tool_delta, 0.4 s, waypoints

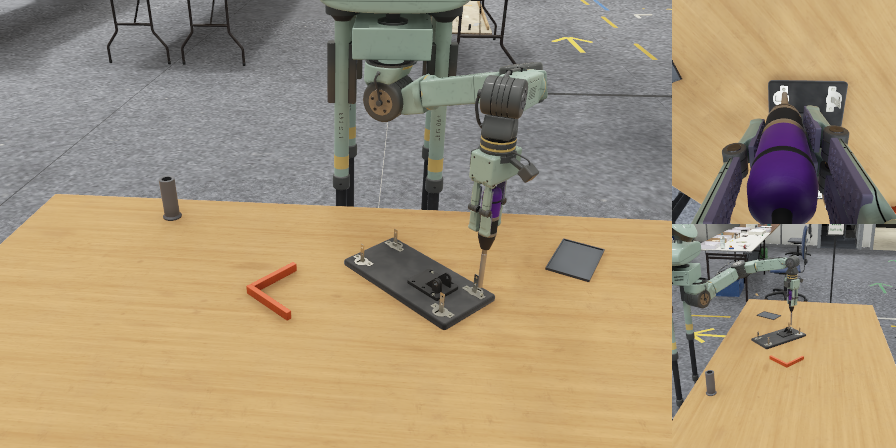R 288 595 1051, 0 100 0, -77 0 -64, 36. Base. Camera 788, 0 50 87, 100 1 0

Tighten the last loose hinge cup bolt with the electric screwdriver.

R505498506500500500484
